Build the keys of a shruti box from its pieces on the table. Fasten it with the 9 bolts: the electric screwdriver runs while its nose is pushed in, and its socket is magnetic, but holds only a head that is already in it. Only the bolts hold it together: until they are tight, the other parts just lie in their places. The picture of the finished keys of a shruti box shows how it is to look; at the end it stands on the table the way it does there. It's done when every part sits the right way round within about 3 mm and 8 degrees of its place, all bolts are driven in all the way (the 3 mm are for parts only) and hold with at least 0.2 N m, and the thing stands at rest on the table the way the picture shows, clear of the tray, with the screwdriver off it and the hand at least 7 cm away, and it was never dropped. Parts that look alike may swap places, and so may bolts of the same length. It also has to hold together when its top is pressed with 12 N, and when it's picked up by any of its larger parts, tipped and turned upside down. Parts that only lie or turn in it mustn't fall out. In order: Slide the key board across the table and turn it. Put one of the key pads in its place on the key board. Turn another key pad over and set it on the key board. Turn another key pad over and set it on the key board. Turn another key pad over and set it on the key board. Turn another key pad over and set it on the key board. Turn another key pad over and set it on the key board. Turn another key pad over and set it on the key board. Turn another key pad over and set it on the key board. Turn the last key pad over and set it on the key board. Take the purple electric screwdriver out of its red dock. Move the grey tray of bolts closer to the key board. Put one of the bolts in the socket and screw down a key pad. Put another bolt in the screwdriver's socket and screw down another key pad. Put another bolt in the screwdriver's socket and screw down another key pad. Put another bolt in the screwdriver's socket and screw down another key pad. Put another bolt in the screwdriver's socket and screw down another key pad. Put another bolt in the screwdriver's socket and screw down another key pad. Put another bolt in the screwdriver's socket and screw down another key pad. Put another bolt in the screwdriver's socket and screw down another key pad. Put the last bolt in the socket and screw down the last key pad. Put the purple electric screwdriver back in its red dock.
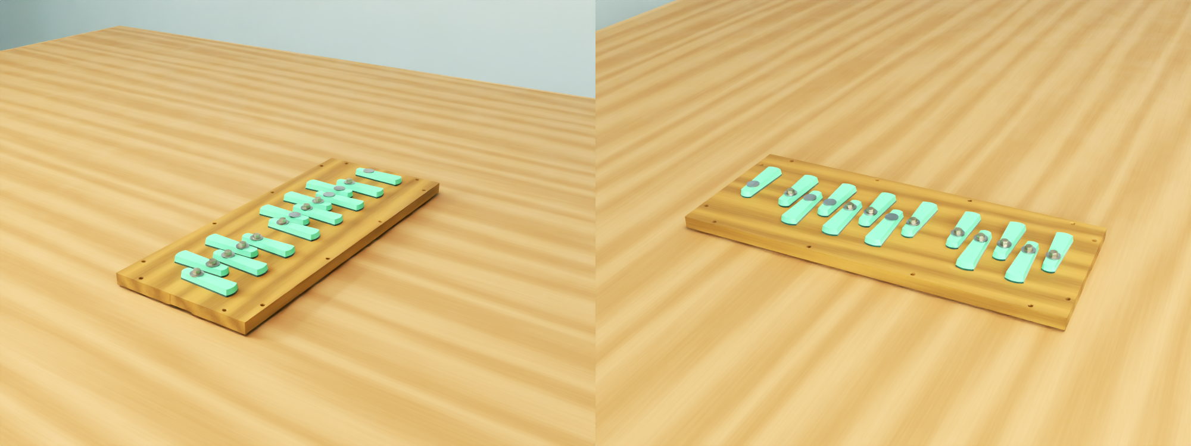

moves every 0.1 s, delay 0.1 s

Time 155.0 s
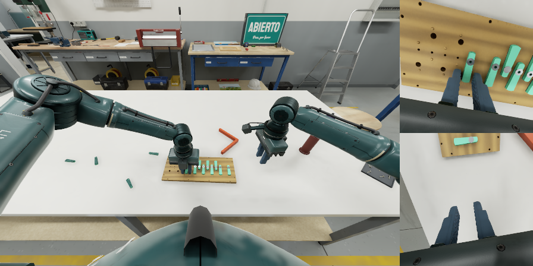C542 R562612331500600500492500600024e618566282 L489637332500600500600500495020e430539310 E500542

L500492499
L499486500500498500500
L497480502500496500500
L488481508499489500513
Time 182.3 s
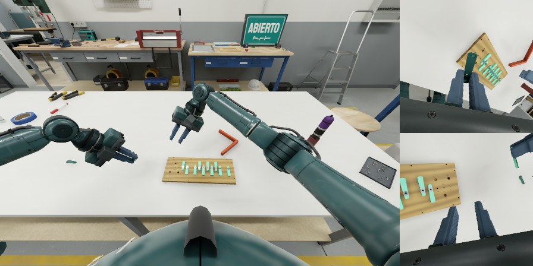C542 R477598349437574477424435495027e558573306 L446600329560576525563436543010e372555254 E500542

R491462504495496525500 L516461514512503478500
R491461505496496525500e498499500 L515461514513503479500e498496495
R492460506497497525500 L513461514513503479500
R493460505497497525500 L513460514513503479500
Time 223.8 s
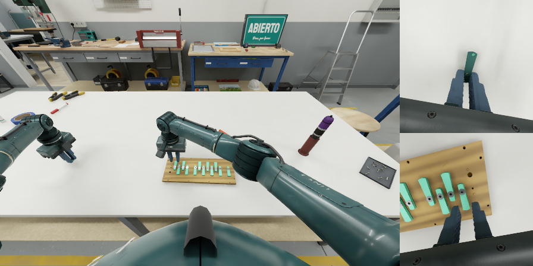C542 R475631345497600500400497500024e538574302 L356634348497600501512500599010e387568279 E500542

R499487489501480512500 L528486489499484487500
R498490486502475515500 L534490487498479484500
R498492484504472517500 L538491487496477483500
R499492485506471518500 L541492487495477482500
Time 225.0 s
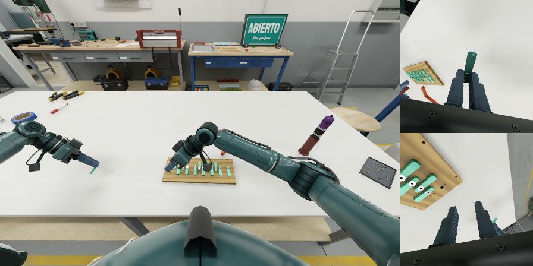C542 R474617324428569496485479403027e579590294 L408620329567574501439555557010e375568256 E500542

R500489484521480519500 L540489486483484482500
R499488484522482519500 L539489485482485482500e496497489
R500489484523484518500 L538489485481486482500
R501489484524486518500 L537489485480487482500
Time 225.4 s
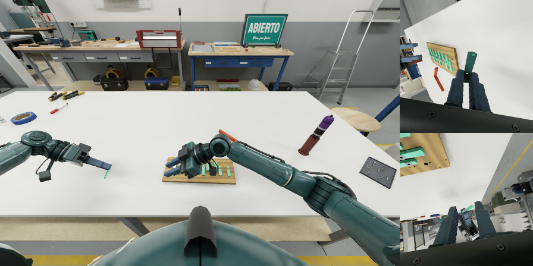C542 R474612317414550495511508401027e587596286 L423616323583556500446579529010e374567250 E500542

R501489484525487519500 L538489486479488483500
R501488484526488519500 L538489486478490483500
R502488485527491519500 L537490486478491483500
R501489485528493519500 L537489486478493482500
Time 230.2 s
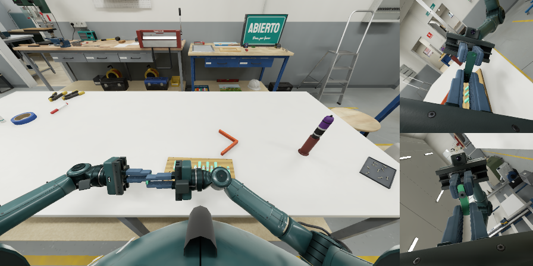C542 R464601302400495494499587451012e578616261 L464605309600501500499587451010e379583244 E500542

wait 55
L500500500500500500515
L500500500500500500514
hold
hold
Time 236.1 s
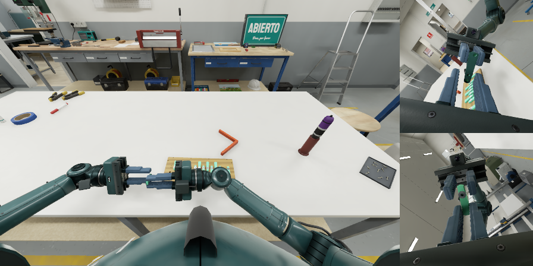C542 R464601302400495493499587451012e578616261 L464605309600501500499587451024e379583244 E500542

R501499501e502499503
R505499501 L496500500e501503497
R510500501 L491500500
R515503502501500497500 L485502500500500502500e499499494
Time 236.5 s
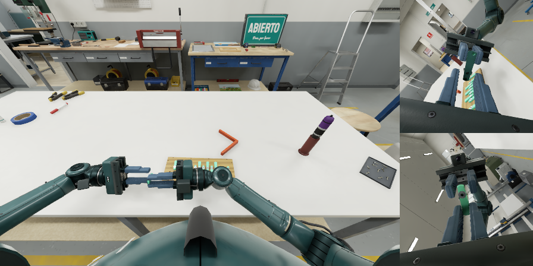C542 R467601302400496493500587451012e580615261 L461605309600501500499587451024e379583243 E500542

R517505505502500494500 L480502501500500505500e498497493
R511509510504499487500 L479503503500500510500e495492496
R503513513506499481500 L481503506500500516500
R499515516507499477500 L483503508500500519500
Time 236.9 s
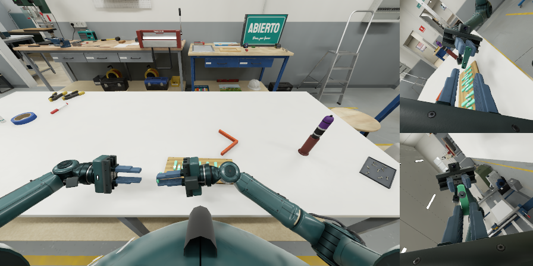C542 R471605306401514493516589457012e587609269 L453606311599516500486586451024e377579241 E500542

R498516517507498475500 L484504508500500521500
R497516517508498474500 L484505508500500522500
R497516516508497474500 L483504508500500522500
R498516516507497475500 L483504509500500522500
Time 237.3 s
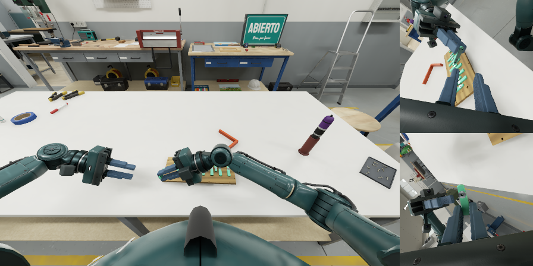C542 R470612313415552493551580468012e584598286 L446607314588548501459577451024e373569244 E500542

R499516516507497475500 L483503509500500522500
R499515516506496474500 L482503509500500522500
R500514517506495474500 L482503509500500521500
R500514517506495475500 L483504509500500521500
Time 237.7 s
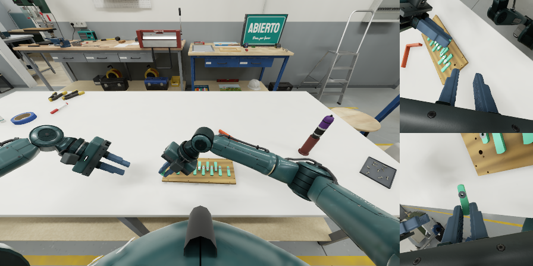C542 R470619321441581495580557479012e572586299 L438609319567574501436559451024e373566249 E500542

R501513517505495475500 L482504508500500522500
R501512517504494474500 L481502508500500522500
R501511516504494474500 L480501508500500522500
R501512515504494476500 L480501508500500522500
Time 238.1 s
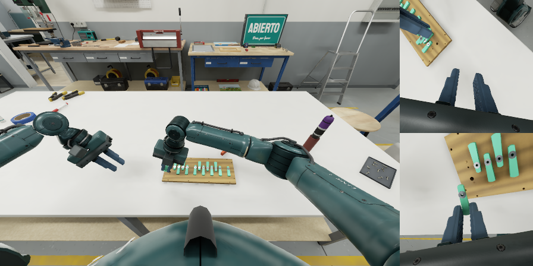C542 R470625329482598498598518491012e553575305 L429610323535594501419531450024e375566255 E500542

R501514514503495480500 L481501508500500522500e506500518
R501517509502497486500 L482500508500500521500
R500520505501498492500 L483499508500500519500
R500518502 L486499506500500515500
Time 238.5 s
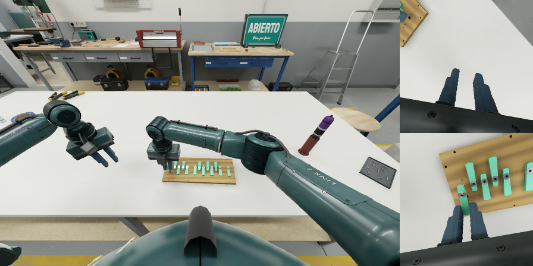C542 R470633333501600500600499496012e539571303 L421609326506600501414506450024e377567262 E500542

R500513500 L490499504500500510500
L495500502500500505500
R500502500
hold
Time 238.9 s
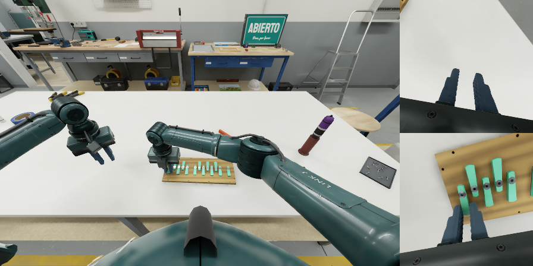C542 R470636333500600500600500496012e538573302 L419609327499600502414500450024e378567265 E500542

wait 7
R500501500
R500502500
R501504500
R501505500500499500500
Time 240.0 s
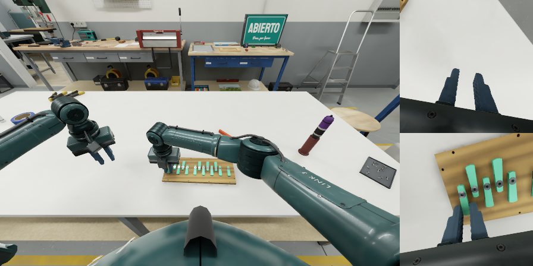C542 R470637333500600500600500496012e538573302 L419609327499600502413500450024e378567265 E500542

R501505500
R500505500
hold
R501502499
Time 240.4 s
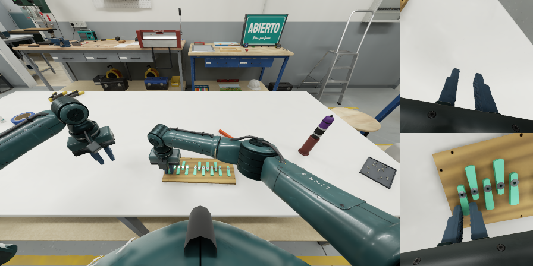C542 R471638333500600500600500496012e538574302 L419609327499600502413500450024e378567265 E500542

hold
hold
hold
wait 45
R500501500499500499515
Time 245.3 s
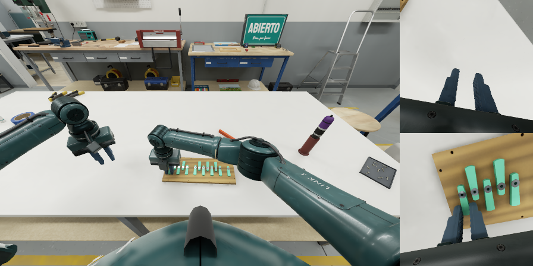C542 R471639333500600500600500497012e538574302 L419609327499600502413500450024e378567265 E500542

R500501500499500499507
hold
hold
R500499499
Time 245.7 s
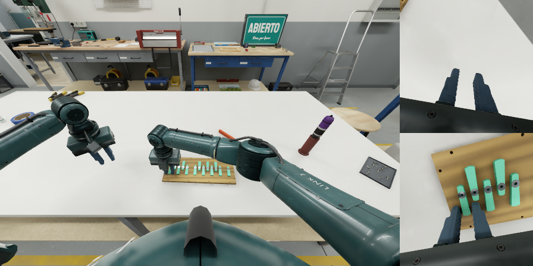C542 R471639333501600499600499497019e538574302 L419609327499600502413500450024e378567265 E500542

R500493500
R500485501
R500480500
R500479500
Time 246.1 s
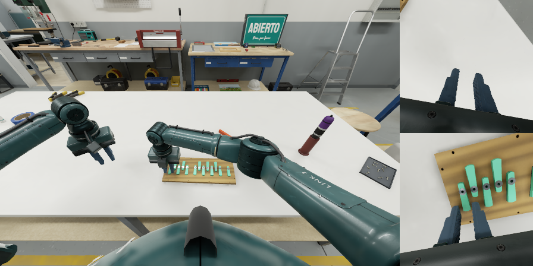C542 R471633333501600500600499497019e539572303 L419609327499600502413500450024e378567265 E500542

R499485500
hold
R500499499
hold
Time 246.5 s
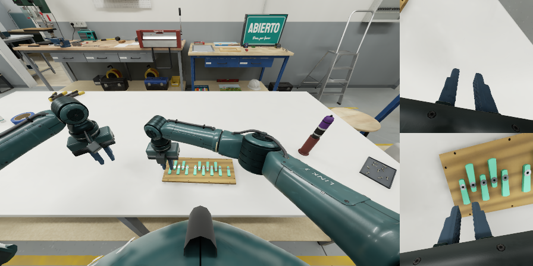C542 R471629333501600500600499497019e539570304 L419609327499600502413500450024e378567265 E500542

R500500500
hold
B500499500
B500496500
B500493500
B500491500
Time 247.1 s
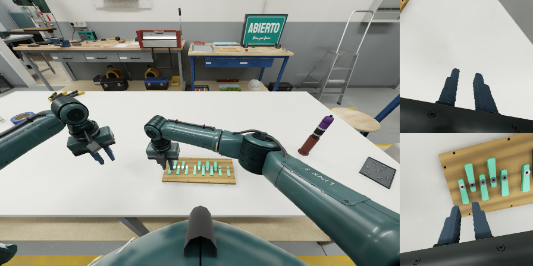C542 R471629333501600499600499497019e540570304 L419609327499600502413500450024e379567265 E500542

B500488500
B500485500
B500482500
B500480500
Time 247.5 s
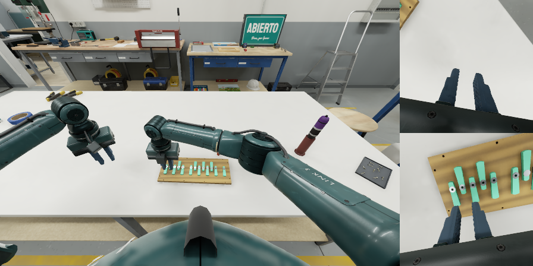C542 R471629333501600499600499497019e539570304 L419609327499600502413500450024e378567265 E500542

B500478500
B500476500
B500473500
B500471499
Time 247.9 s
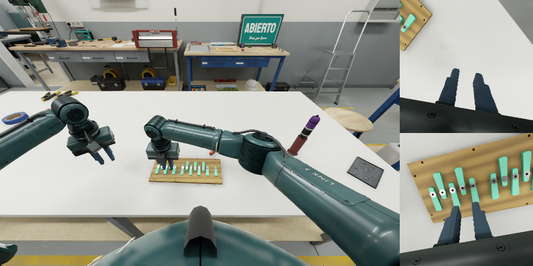C542 R471629333501600499600499497019e541570304 L419609327499600502413500450024e380567265 E500542

B500470499
B500468500
B500466500
B500465500
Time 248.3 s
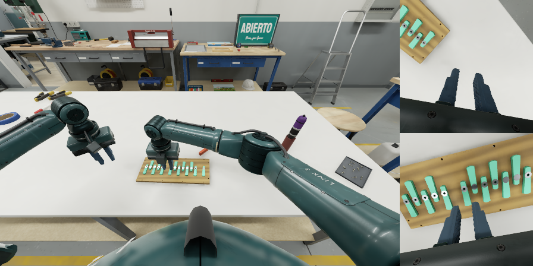C542 R471629333501600499600499497019e541570304 L419609327499600502413500450024e380567265 E500542

B501464500
B501463500
L500500500 B500462500
B500462500
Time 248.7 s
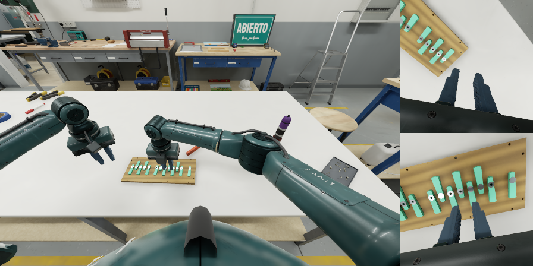C542 R471629332501600499600499497019e539570303 L419609327499600502413500450024e378567264 E500542

B500461500
B500461499
B500461499
B500462500
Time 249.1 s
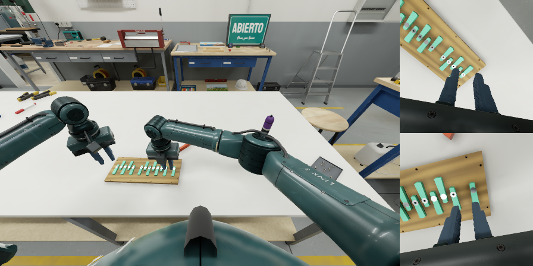C542 R471629333501600499600499497019e541570304 L419609327499600502413500450024e380567264 E500542

B500462500
B500462500
B500463500
B500465500
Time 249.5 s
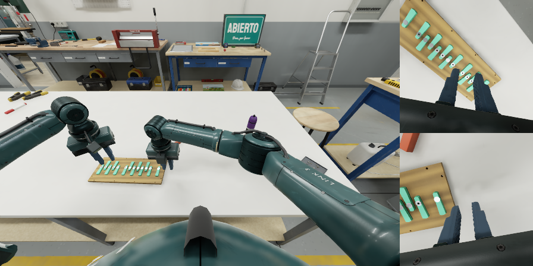C542 R470629333501600499600499497019e539570304 L419609327499600502413500450024e378567264 E500542

B500466500
B501467500
B501469500
B500471500
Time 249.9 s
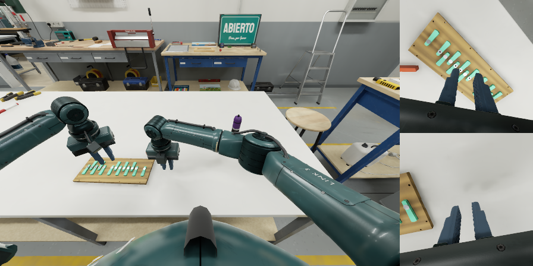C542 R471629333501600499600499497019e540570304 L419609327499600502413500450024e380567265 E500542

B500472499
B500474499
B500477500
B500479500
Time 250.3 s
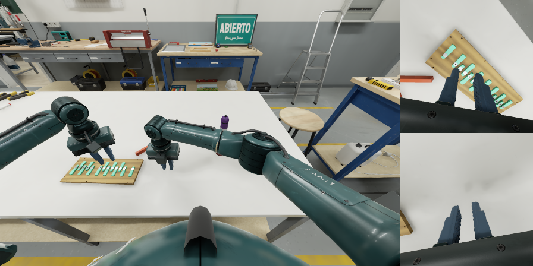C542 R470629333501600499600499497019e540570304 L419609327499600502413500450024e379567264 E500542

B500482500
B500484500
B500487500
B500490500
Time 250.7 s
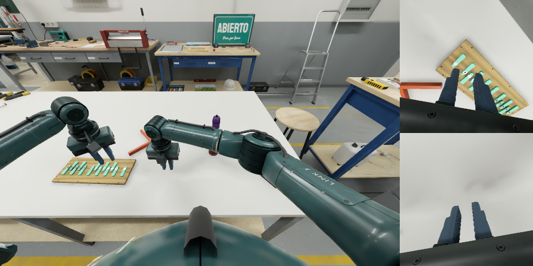C542 R471629333501600499600499497019e539570304 L419609327499600502413500450024e378567265 E500542

B500492500
B500495500
hold
hold
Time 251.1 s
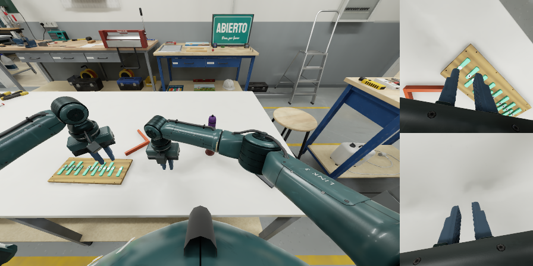C542 R470629333501600499600499497019e539570304 L419609327499600502413500450024e378567265 E500542

hold
hold
hold
hold
hold
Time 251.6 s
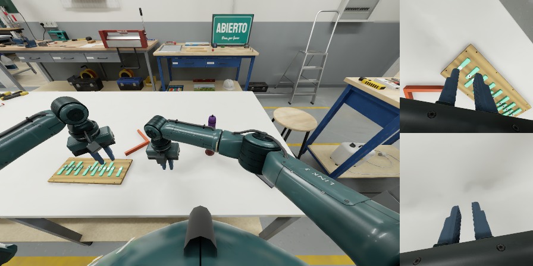C542 R471629333501600499600499497019e539570304 L419609327499600502413500450024e378567265 E500542

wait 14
L500500500500500500532
R504495500 L506498502500501500500
R509488501 L514496505500502500500
R516477501 L526492510500504500500
R523467500 L537487515500505500500e519501532
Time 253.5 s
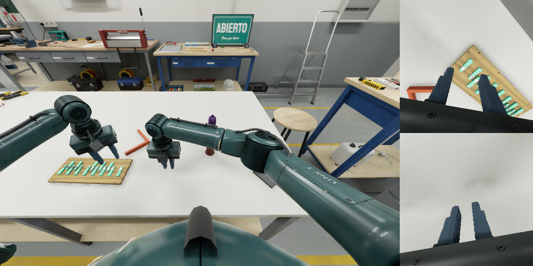C542 R473626333501600500600499497019e544568306 L423608329499600502412500452050e382569270 E500542

R528460499 L544485517500506500500e521491538
R530459498 L545485518500507500500e523487538
R533464499 L546485518500508500500e526483537
R538470499 L546485519500507500500e528480535
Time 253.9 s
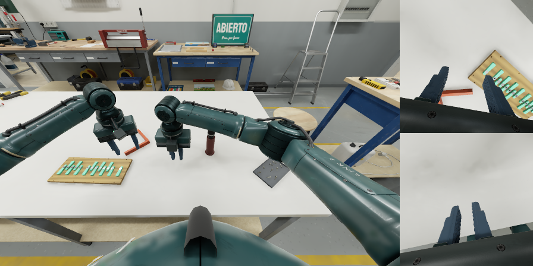C542 R488607332501600500600499496019e558562309 L445601337499600501407500462056e392564287 E500542

R544482499 L546485518500507500500e531482532
R548493500e545495497 L547485516500507500500e533482530
R550500500e548491494 L547485515501507499500
R551502499 L545486516501507499500e537486524
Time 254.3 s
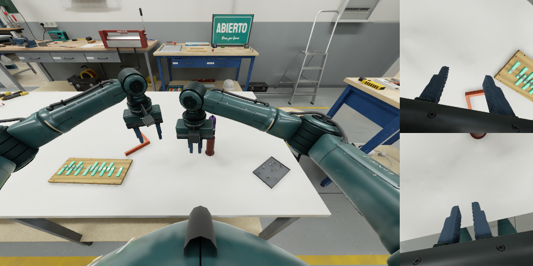C542 R505602332501600500600499496019e578559308 L463595344499600501404500471056e407556300 E500542

R551501498 L545486517500508500500e540480522
R551501499 L547485519500508500500
R550501500 L547484518501507499500
R549503499 L547485517501507500500
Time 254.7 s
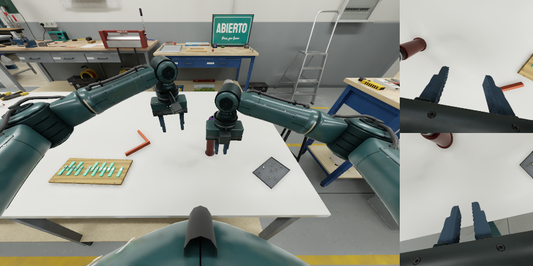C542 R528604332501600500600499496019e598560300 L484589352500600501402500483056e427550309 E500542

R547507499 L546484517500507500500
R546513498 L545485517500507500500
R544519498 L544486518501507499500
R540523499 L542486517501507499500
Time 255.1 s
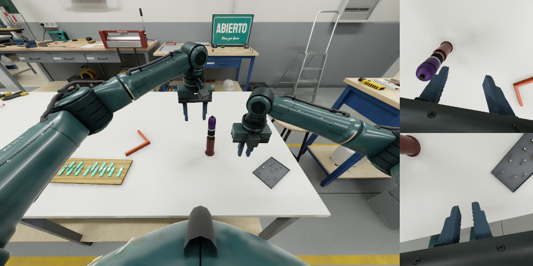C542 R549608331501600499600499496019e613561289 L504583359500600501400500493056e451543311 E500542

R532520499 L534489513501505500500
R521514500 L523492509501503500500
R510507501 L511496506
hold
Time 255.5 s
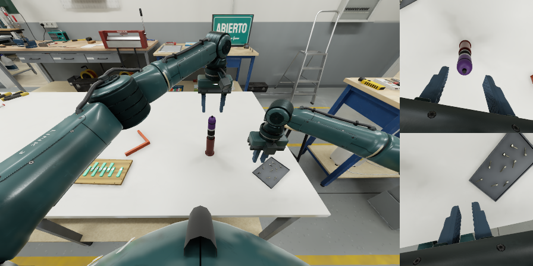C542 R561615331501600499600499497019e618562283 L517578364500600501400500500056e469538308 E500542

hold
R500499500
L500500500
hold
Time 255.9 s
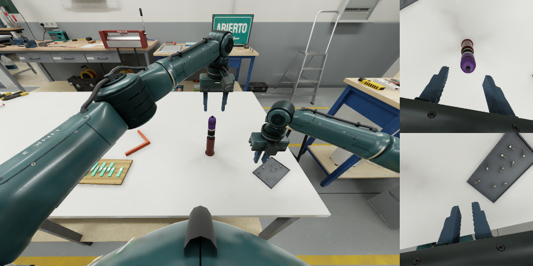C542 R562615331501600499600499496019e618562283 L518578364500600501400500500056e469537308 E500542

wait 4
L499502500
L499506500
L498513500
L498521500
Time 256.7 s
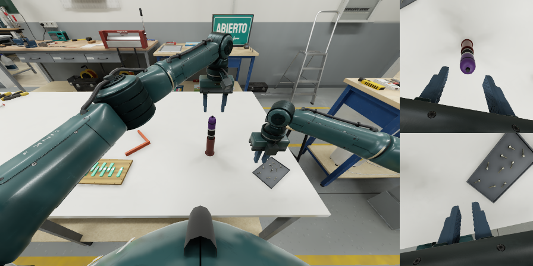C542 R561615331501600499600499496019e618562283 L517582364500600501400500500056e468539308 E500542

L499528500
L500532501
L500533502
L499532502e499514500
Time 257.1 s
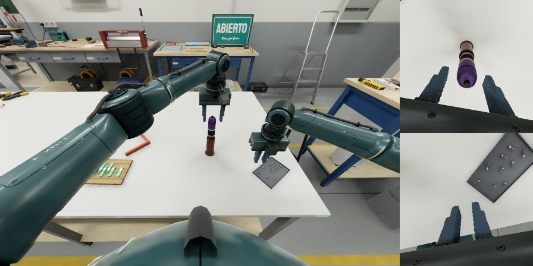C542 R561615331501600499600499496019e618562283 L517595365500600501400500500056e466547309 E500542

L499527501
L500521500
L501513500
L501507500
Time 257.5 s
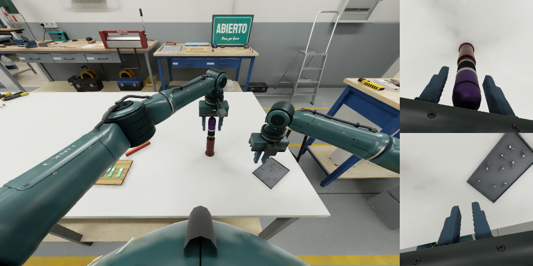C542 R562616331501600499600499496019e618562283 L517605365500600501400500500056e466552309 E500542

hold
L500501500
L500500500500501500460
L500500500500501500460
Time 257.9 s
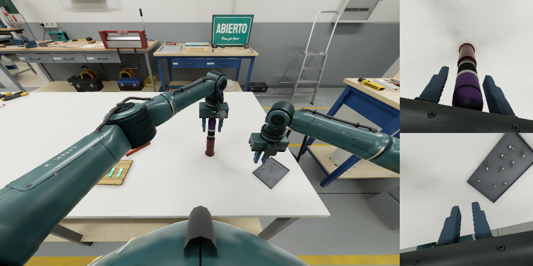C542 R561616331501600499600499497019e618562283 L517606365500600501400500501051e466553309 E500542

L500500500500500500460
L500500500500500500460
L500500500500500500467
L501500500
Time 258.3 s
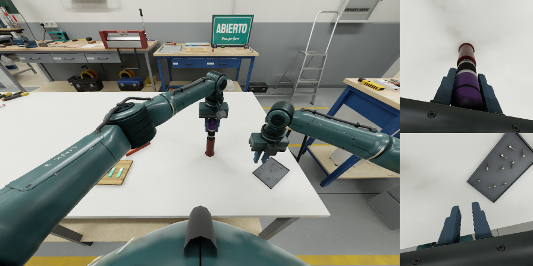C542 R561616331501600499600499497019e618562283 L517605365500600501400500501033e466553309 E500542

hold
hold
hold
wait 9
R501501500500503500540 L501498500
